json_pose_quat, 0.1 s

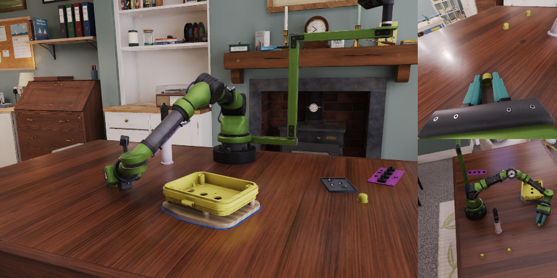R 427 -243 20, -51 -72 -47, -82 58 0, 25. Camera 1210 401 343, -90 -38 -20, -38 92 -2
{"arm": {"position": [0.427, -0.243, 0.020], "rotation": [0.456, 0.395, -0.762, 0.235], "gripper": 0.025}}

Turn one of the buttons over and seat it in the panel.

{"arm": {"position": [0.427, -0.243, 0.022], "rotation": [0.456, 0.396, -0.762, 0.234], "gripper": 0.020}}
